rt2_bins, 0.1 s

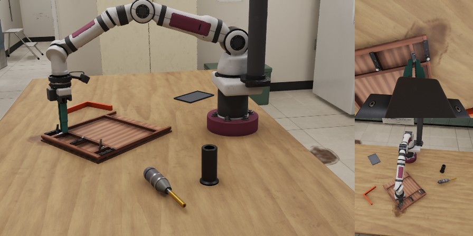R 550 -8 795, 3 0 -100, 41 -91 1, 6. Camera 360 1285 1254, -13 -94 -33, -99 14 -2

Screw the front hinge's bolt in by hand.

0 128 128 128 128 128 111 244
